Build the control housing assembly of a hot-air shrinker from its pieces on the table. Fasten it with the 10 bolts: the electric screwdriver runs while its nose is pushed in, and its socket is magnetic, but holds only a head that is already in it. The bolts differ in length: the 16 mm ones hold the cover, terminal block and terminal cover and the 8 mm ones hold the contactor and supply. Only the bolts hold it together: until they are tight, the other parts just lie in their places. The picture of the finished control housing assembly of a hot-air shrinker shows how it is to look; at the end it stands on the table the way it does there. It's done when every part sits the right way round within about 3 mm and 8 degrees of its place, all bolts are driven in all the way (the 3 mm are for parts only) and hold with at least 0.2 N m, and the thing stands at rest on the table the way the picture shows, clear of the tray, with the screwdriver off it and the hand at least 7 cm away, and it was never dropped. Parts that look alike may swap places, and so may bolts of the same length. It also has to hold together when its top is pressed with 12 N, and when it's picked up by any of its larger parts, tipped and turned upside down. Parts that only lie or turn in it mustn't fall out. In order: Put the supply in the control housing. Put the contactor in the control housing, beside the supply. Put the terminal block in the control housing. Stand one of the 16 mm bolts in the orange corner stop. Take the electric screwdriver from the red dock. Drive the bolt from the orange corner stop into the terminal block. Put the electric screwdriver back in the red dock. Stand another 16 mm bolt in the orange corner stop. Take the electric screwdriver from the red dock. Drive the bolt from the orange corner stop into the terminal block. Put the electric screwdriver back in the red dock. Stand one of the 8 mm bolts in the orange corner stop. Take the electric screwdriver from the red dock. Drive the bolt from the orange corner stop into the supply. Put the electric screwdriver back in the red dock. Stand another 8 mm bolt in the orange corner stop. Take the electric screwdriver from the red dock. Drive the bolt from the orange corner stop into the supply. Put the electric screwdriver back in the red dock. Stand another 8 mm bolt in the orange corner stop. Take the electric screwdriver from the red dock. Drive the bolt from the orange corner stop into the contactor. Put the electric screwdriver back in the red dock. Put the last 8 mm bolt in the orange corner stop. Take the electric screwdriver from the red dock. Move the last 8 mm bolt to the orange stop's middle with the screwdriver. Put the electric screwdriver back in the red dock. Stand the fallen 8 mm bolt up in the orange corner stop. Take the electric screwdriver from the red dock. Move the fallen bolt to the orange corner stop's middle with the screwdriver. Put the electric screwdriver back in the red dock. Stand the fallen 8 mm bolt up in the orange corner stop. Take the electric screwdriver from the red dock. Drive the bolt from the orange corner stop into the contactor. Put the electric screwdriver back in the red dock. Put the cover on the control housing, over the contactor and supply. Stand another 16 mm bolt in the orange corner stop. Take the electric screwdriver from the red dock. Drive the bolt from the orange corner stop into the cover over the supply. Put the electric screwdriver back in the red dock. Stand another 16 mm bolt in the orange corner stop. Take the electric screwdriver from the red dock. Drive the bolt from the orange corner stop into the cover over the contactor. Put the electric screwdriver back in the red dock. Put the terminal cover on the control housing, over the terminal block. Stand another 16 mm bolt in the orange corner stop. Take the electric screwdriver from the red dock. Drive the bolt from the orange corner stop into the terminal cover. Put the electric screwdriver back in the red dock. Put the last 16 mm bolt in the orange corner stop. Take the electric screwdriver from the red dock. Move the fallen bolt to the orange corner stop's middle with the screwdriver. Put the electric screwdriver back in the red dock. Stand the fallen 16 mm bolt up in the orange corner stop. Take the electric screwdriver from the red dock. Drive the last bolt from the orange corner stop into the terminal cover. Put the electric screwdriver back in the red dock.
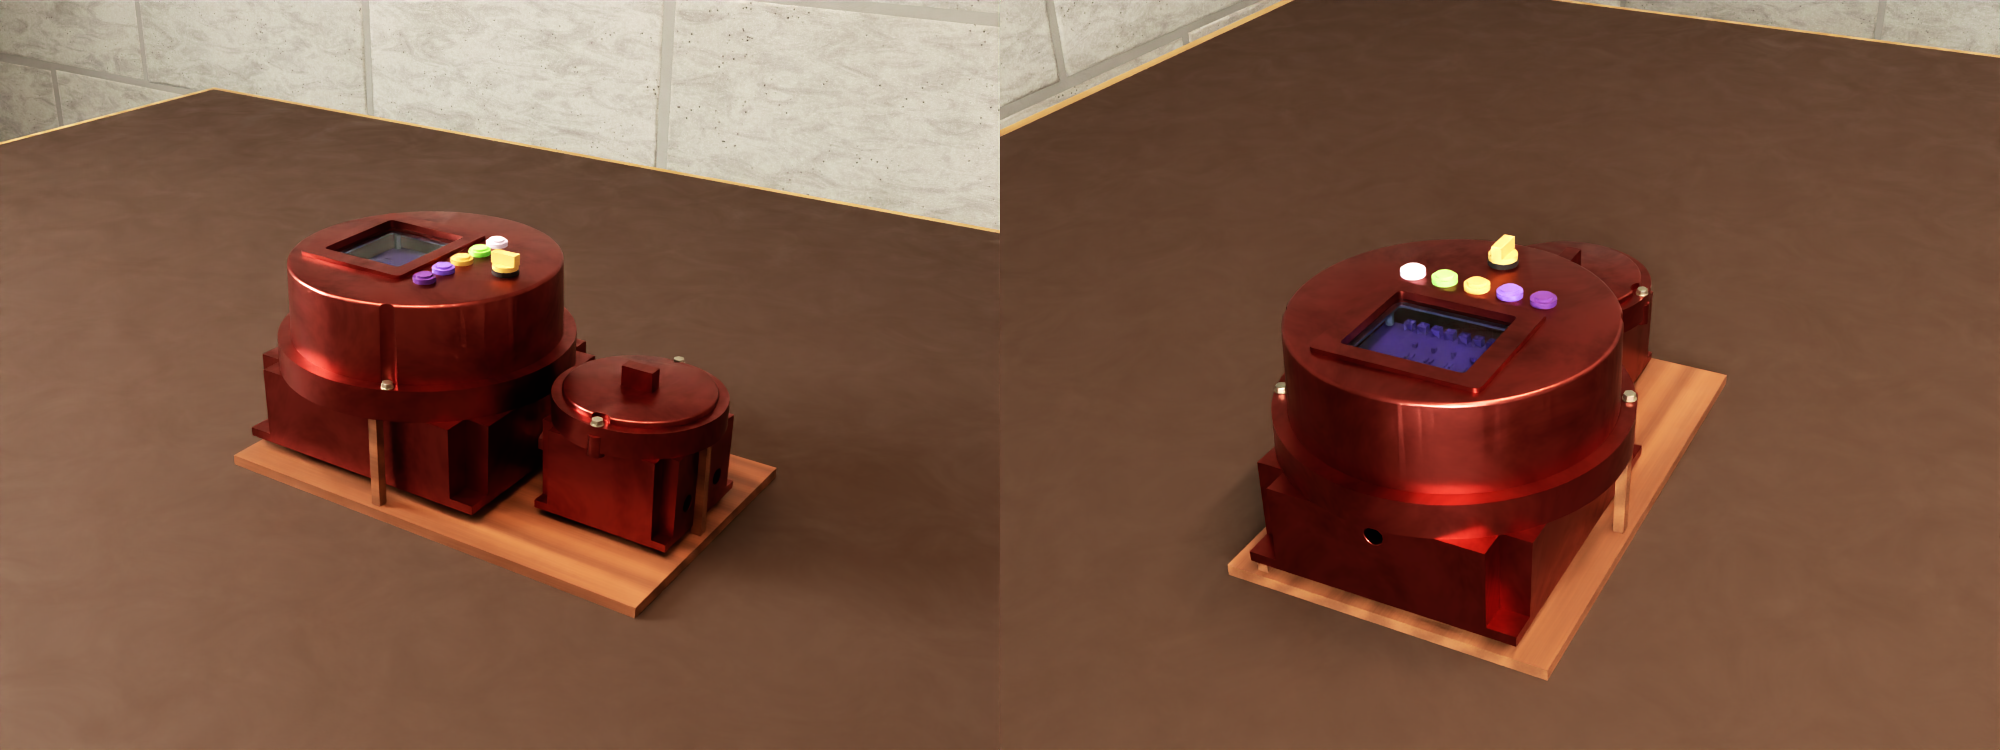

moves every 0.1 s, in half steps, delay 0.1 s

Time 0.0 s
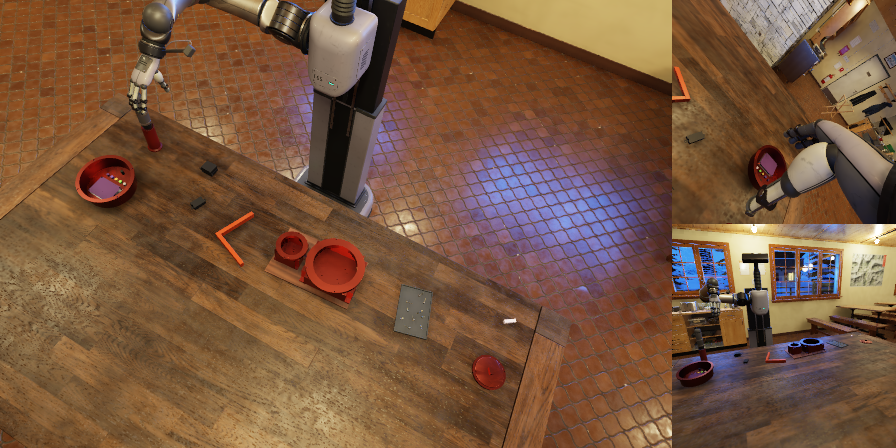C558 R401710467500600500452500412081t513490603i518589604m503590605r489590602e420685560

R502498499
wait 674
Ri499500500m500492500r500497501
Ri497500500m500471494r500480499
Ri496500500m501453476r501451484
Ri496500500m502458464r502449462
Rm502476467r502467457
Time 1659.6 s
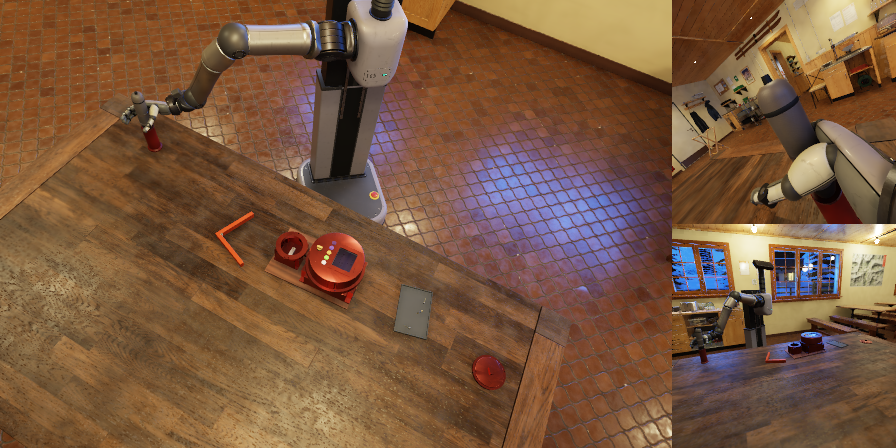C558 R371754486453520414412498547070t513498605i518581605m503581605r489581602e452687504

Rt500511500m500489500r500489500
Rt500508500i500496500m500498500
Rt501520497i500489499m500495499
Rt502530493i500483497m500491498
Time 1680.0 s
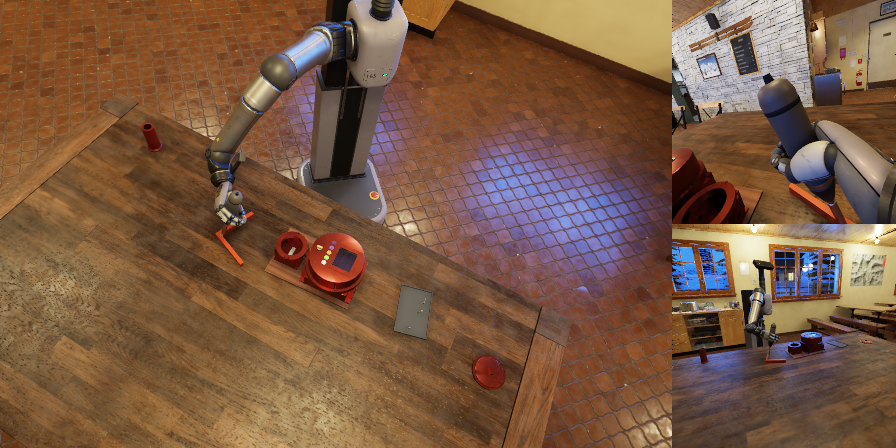C558 R462754404573546449448488415000t515539602i518546604m503546604r490543601e483683471

Rr500499500
hold
Rt503507497
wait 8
R498496501
hold
R496496500
hold
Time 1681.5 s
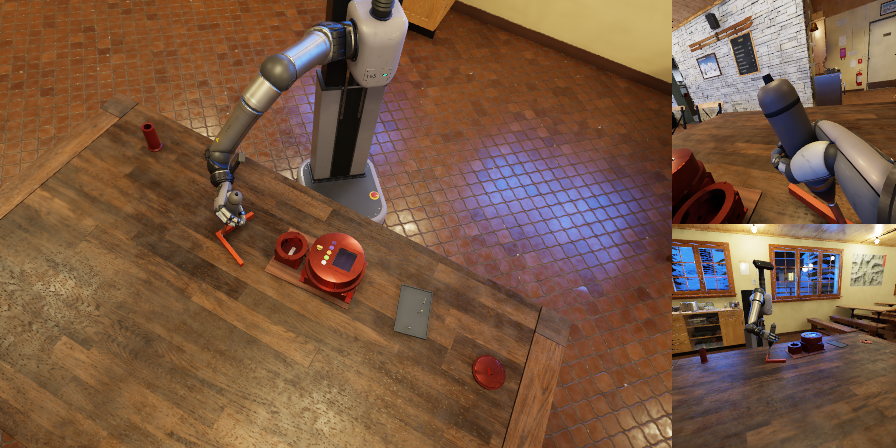C558 R461754404573546449448488415000t515540601i518546604m503546604r490543602e483683471

R497496502
R498498501
hold
R501500502
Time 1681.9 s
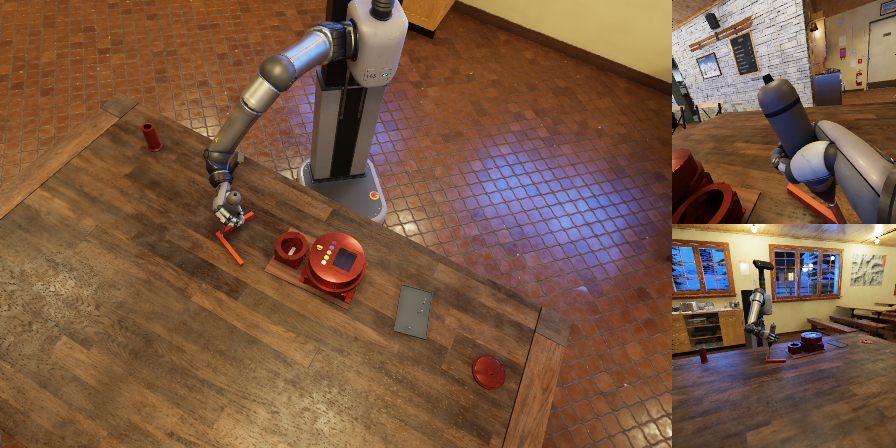C558 R460754404573546449448488415000t515540601i518546604m503546604r490543602e483684471

R502502503
R502502503
R502502503
R501496502
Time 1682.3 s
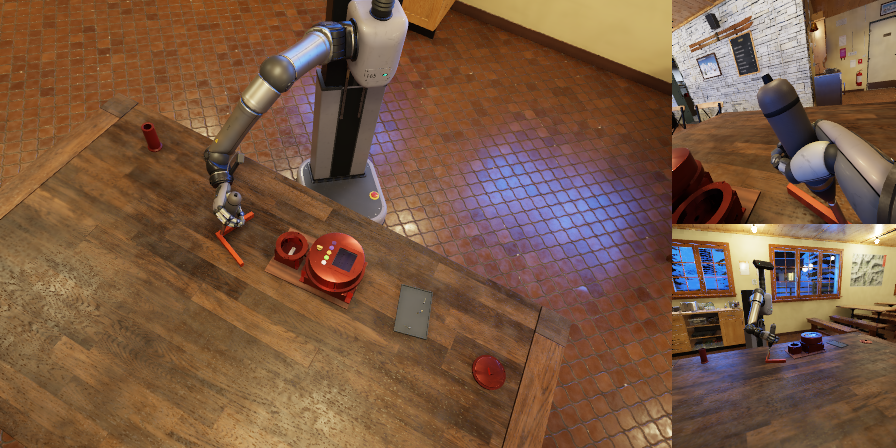C558 R461755404572546449448488415000t515540601i518546604m503546604r490543602e482684471

Rt502507498
hold
hold
Rt503507497r500501500
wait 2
Rr500499500
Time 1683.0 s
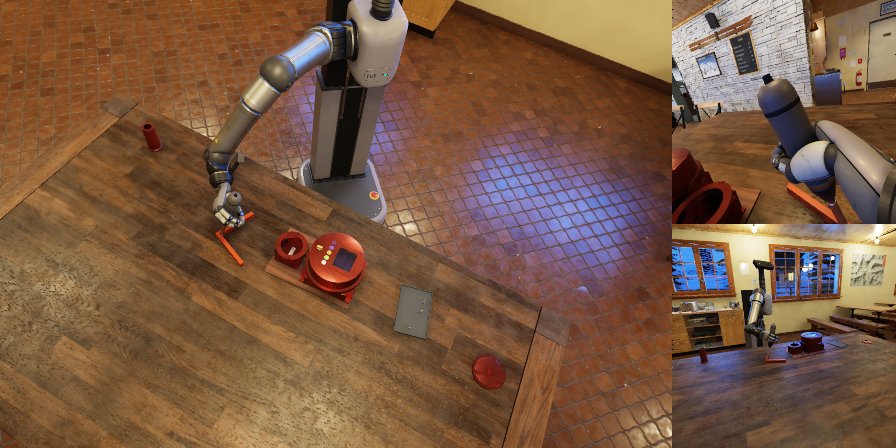C558 R461755404572547449448488415000t514540601i518546604m503546604r490544602e483684471

R500496504
R500498504499500503500
R498496504498502501500
R492494503497510495500
R483490499495520489500
R473486498492528484500
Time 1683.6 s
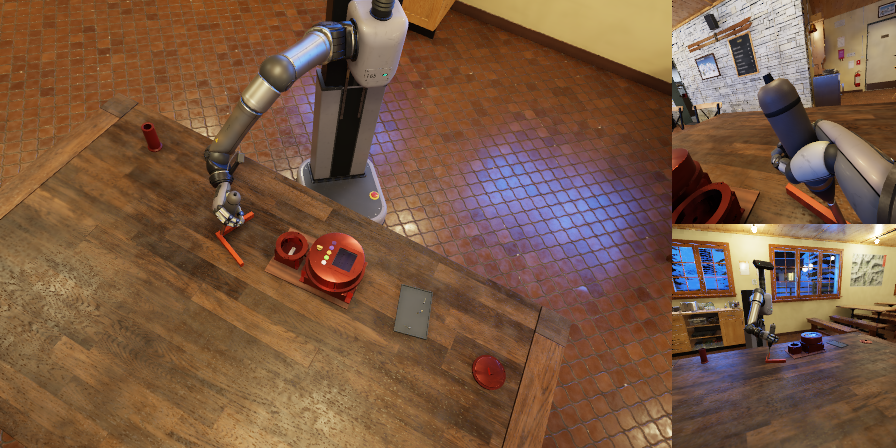C558 R460755404572546447447487416000t514540601i518546604m503546604r490544602e482684471

R467486497492532479500
R466486498491534477500
R466488498494536478500
R467488499494536478500
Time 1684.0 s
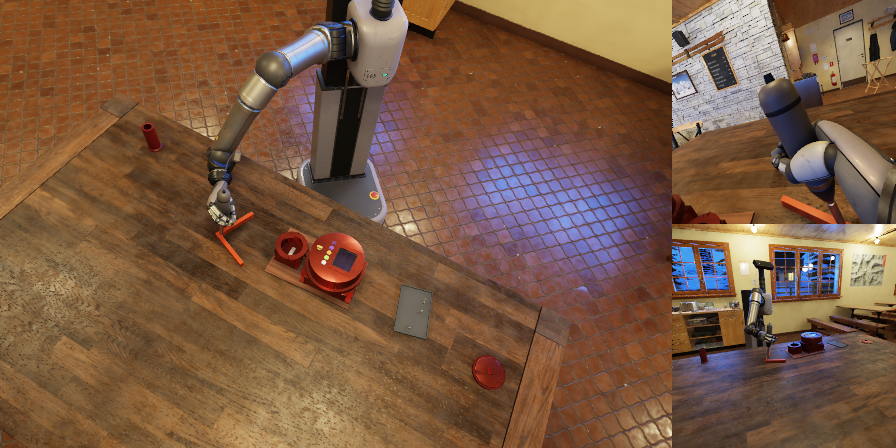C558 R454752403565535433431491428000t514540601i518546604m503546604r490544602e479683473

R471488499496532482500
R477490500498524485500
R486494500499516491500
R494496501500508496500
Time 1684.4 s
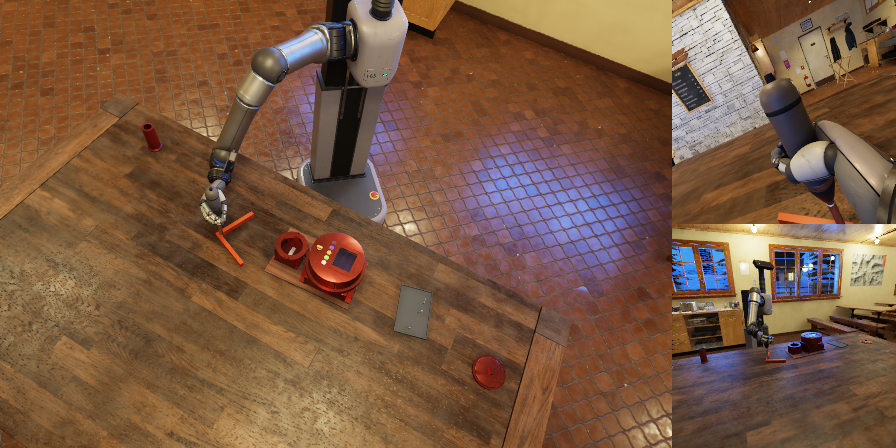C558 R448751402554524420417499444000t514540601i518546604m503546604r490543602e477682475

hold
hold
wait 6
R501498502
R501500502
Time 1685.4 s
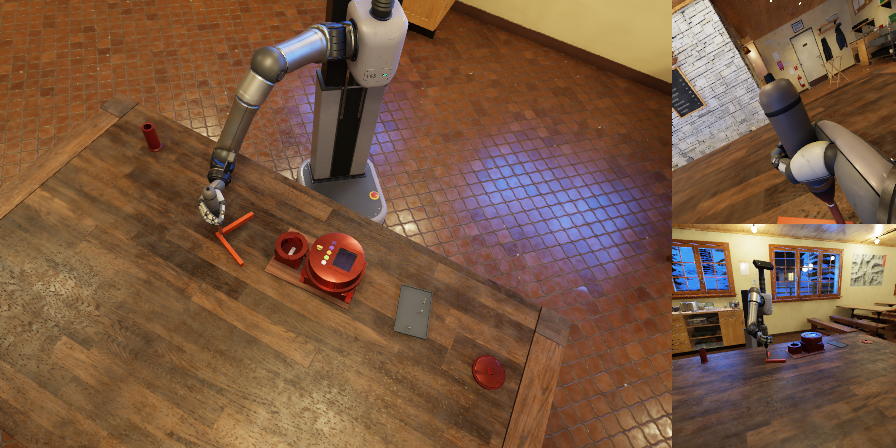C558 R447751402552523418415500447000t514540601i518546604m503546604r490543602e477682475

hold
R502502503r500501500
R501496502
hold
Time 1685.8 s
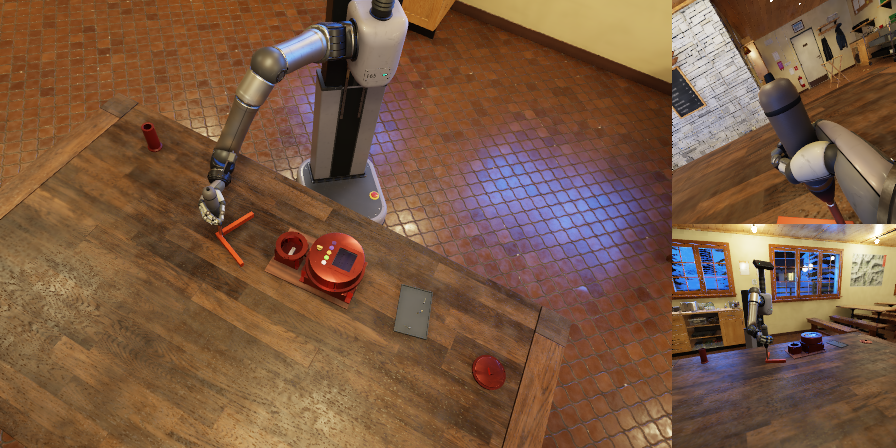C558 R447751402552523418415500447000t514540601i518546604m503546604r490544602e477682475

R501496502r500498499
Rt503506498r500498499
hold
hold
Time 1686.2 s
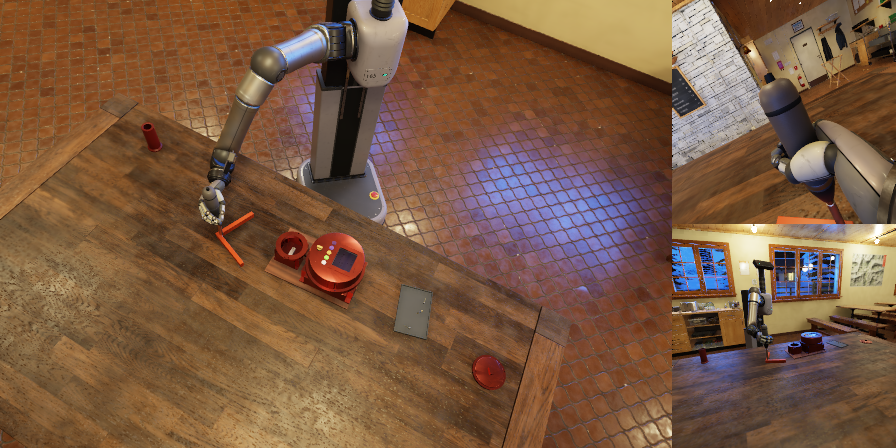C558 R447751402552523418415500447000t514539601i518546604m503546604r490543601e477682475

Rr500501500
hold
Ri499492497r500500501
R501494502
R504490502r500499500
R506480501r500501500
R507468500
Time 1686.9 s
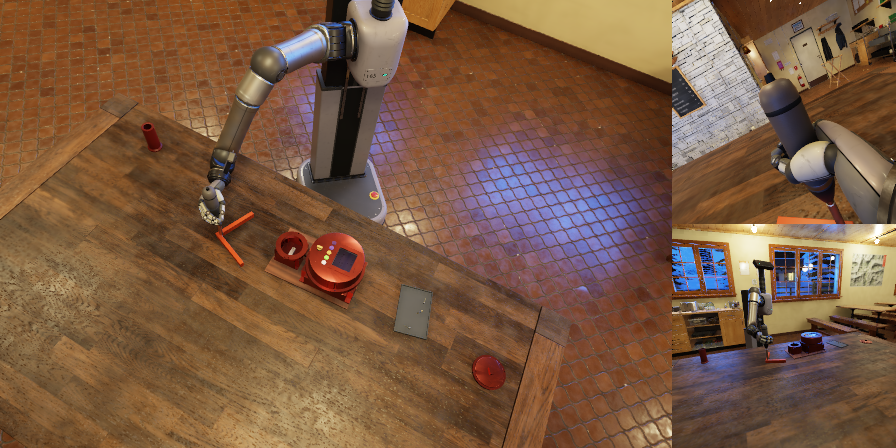C558 R447751402552523418415500447000t514539602i518546604m503546604r490543602e477682475

R508462502r500501500
R508460502t503507497r500499500
R507468503
R504478502
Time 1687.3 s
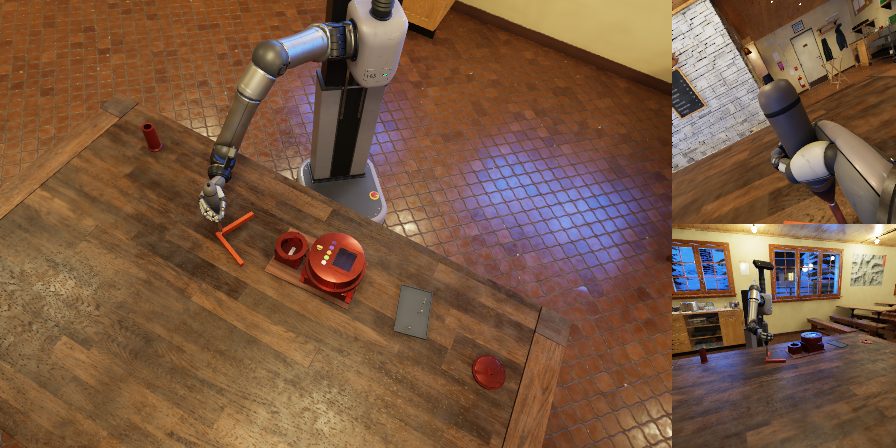C558 R448745402552523418415500447000t514539601i518546604m503546604r490544602e478677476

hold
Rr500501500
hold
hold
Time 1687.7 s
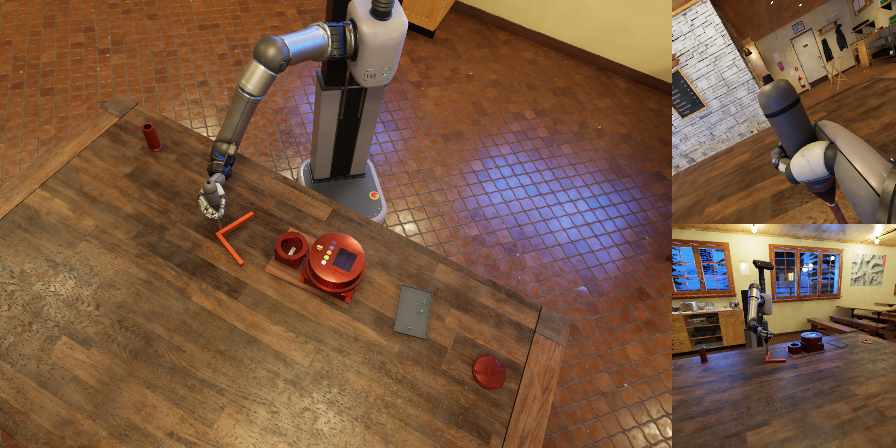C558 R448743402552523418415500447000t514540601i518546604m503546604r490544602e479675477

Rr500499500
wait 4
Rt502506498
hold
hold
Rr500501500
hold
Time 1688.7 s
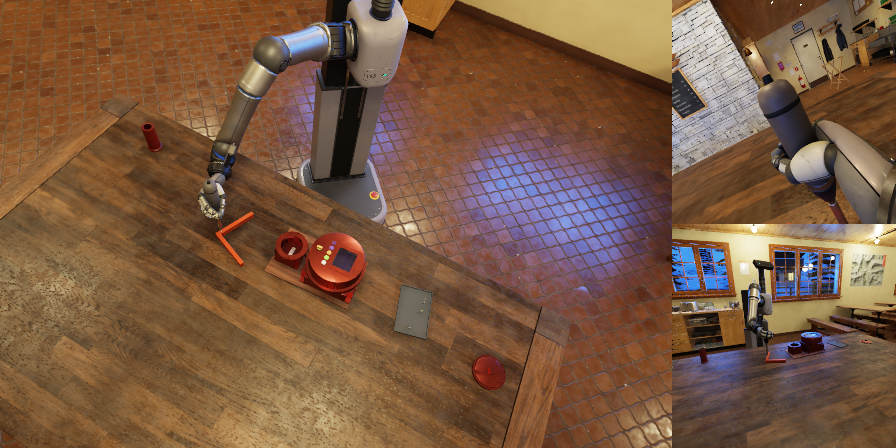C558 R448743402552523418415500447000t514539601i518546604m503546604r490544602e479675477

hold
Rr500499499
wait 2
Rt503507497
Rr500501501
hold
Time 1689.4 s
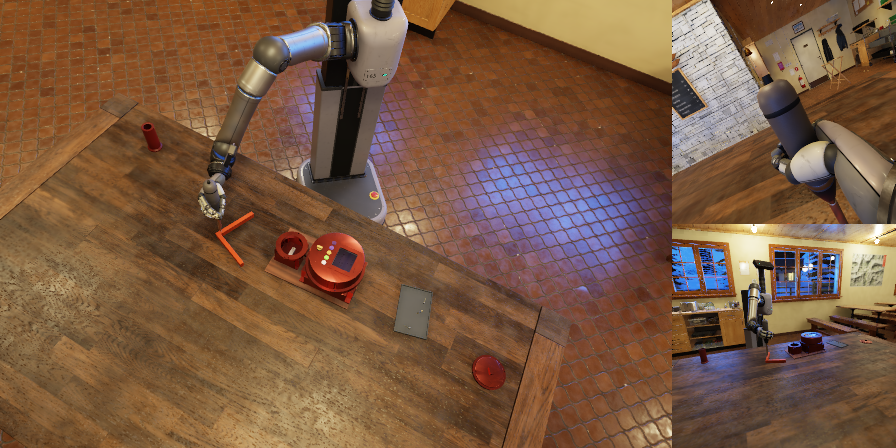C558 R448743402552523418415500447000t514540601i518546604m503546604r490544602e479675477

hold
Rr500499500
hold
hold
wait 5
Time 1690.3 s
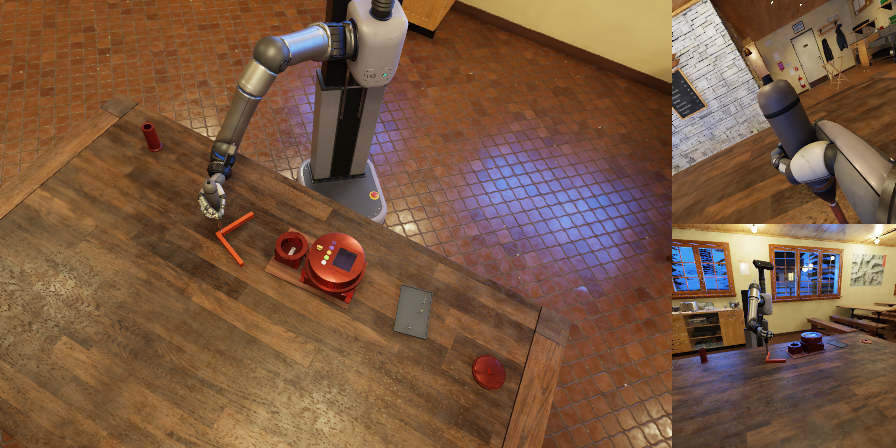C558 R448743402552523418415500447000t514540601i518546604m503546604r490544602e479675477

hold
hold
hold
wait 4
Rt504507498
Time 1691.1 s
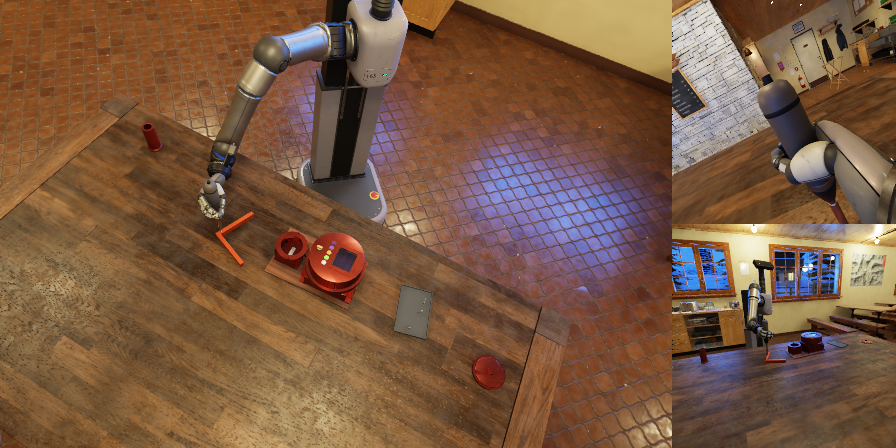C558 R448743402552523418415500447000t514540601i518546604m503546604r490544602e479675477

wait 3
Rt503508497
hold
Rr500501500
hold
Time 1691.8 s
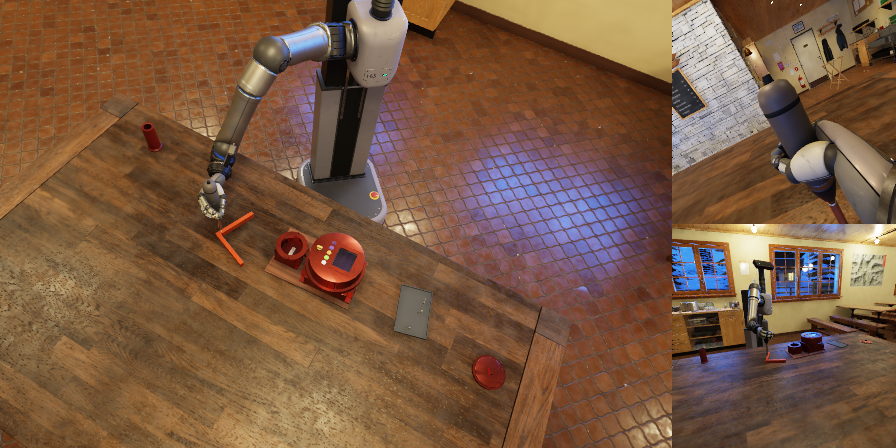C558 R448743402552523418415500447000t514539602i518546604m503546604r490544602e479675477

hold
Rr500499500
hold
hold
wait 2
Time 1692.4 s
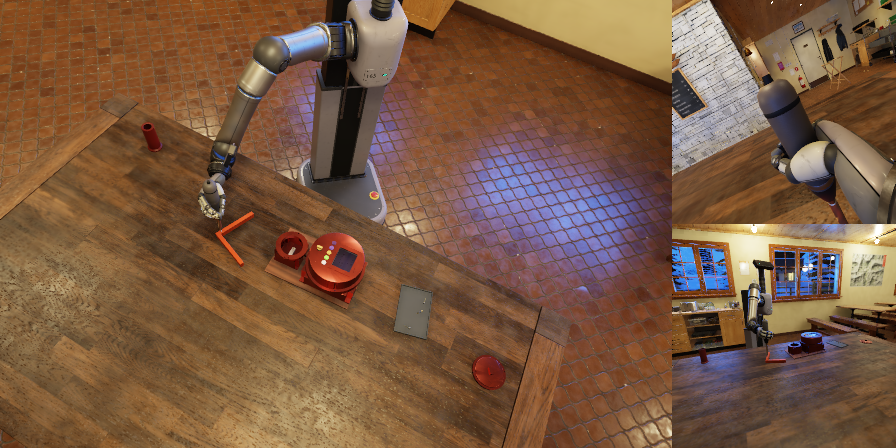C558 R448743402552523418415500447000t514539602i518546604m503546604r489544602e479675477

hold
hold
Rr500501500
hold
hold
Rr500499500
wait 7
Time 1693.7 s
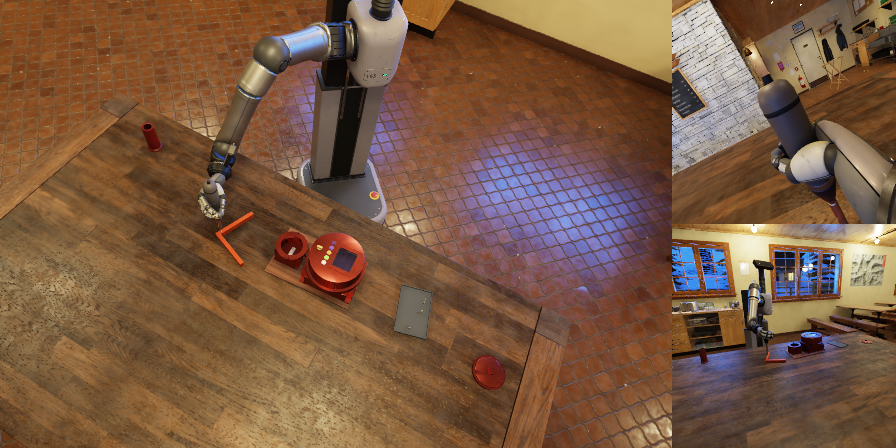C558 R448743402552523418415500447000t514539602i518546604m503546604r489544603e479675477

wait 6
Rr500501500
hold
hold
Rr500499500
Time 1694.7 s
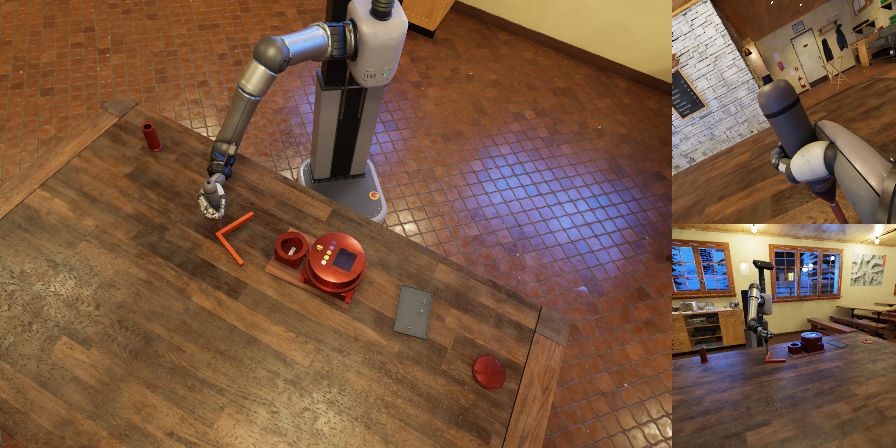C558 R448743402552523418415500447000t514539602i518546604m503546604r489545603e479675477

hold
hold
hold
hold
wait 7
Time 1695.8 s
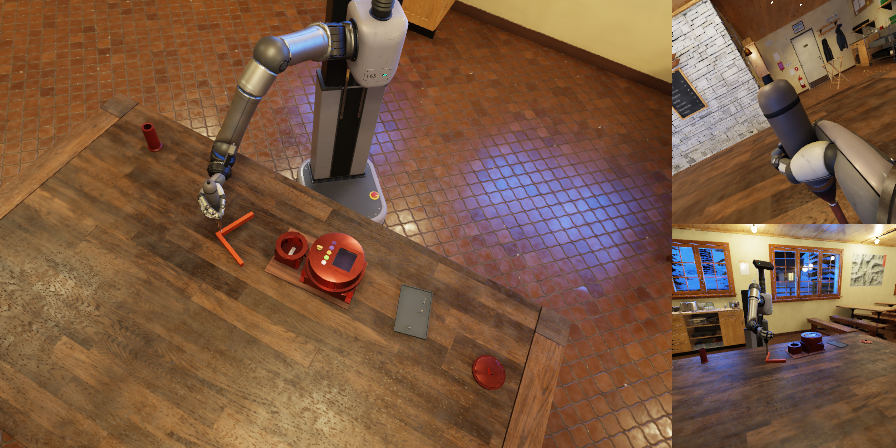C558 R448743402552523418415500447000t514539602i518546604m503546604r489544603e479675477

hold
hold
hold
hold
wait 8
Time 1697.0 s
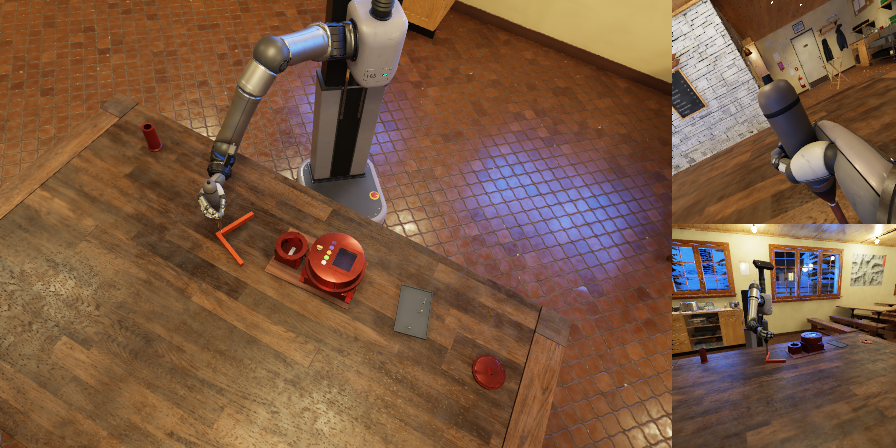C558 R448743402552523418415500447000t514539602i518546604m503546604r489544603e479675477

hold
hold
hold
hold
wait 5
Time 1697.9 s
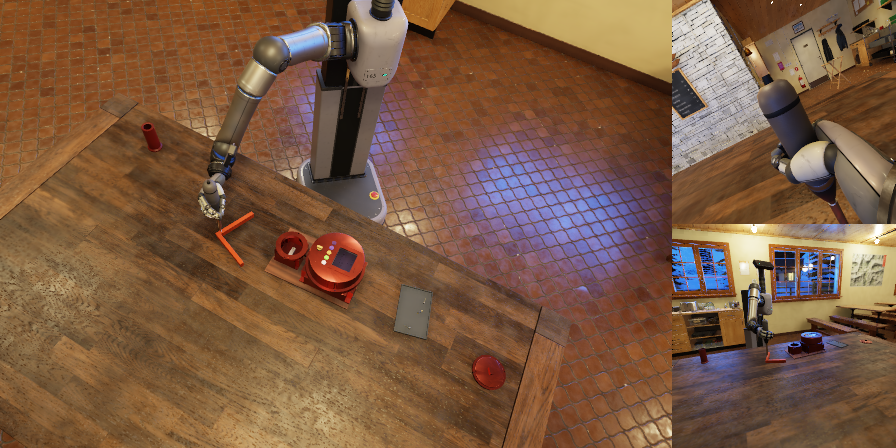C558 R448743402552523418415500447000t514539602i518546604m503546604r489544603e479675477

hold
Rt503509496
hold
hold
Rt503507497
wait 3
R507488503500502500500
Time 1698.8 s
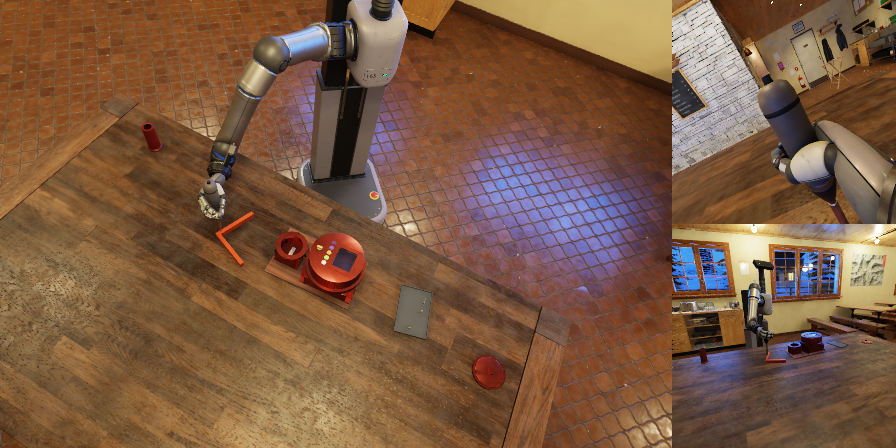C558 R448743402552523418415500447000t514540601i518546604m503546604r489544603e479675477

R517478504
R532458506498504501500
R546440507498506501500
R561424507496506500500
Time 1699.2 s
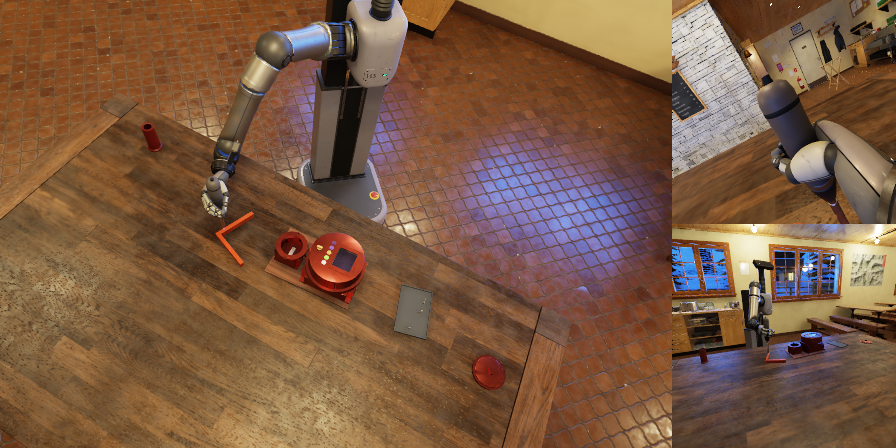C558 R452739402551522417414500448000t514540601i518546604m503546604r489544603e480672477

R574416509494508499500
R583414509493510500500e566426523
R593418510493510500500
R601430511492512498500
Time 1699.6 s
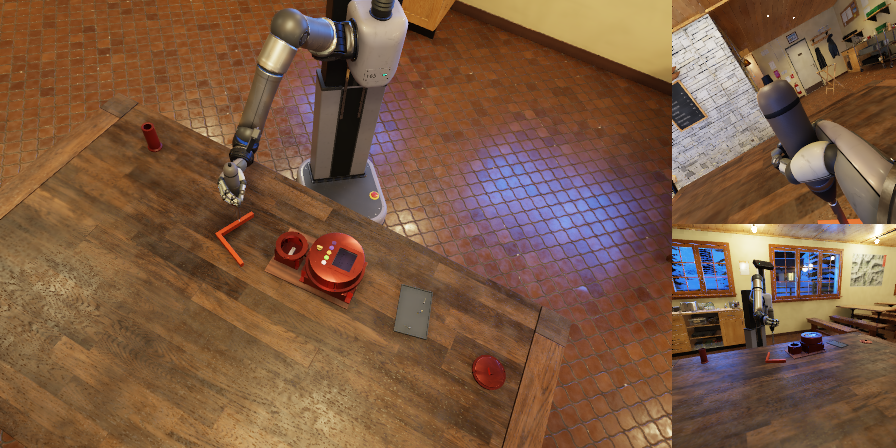C558 R464725403546519413412499453000t514540601i518546604m503546604r489544603e490659481

R605442510492512498500
R611452509492514498500e586464517
R616456508490514499500
R623462508490514499500
